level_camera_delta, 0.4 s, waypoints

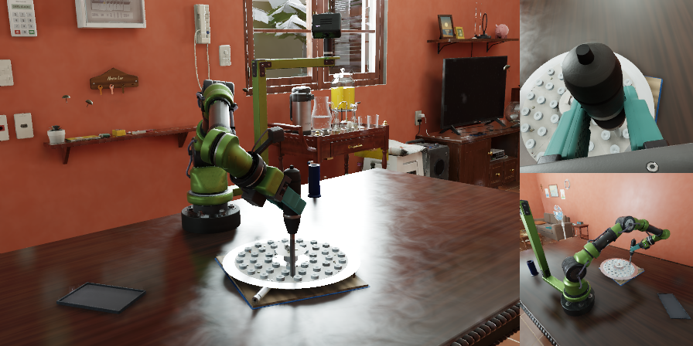R 53 289 1030, 58 62 52, 67 -1 -74, 36. Camera 1228, -1 21 98, 100 3 0

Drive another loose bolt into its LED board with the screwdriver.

R500504500500500499490
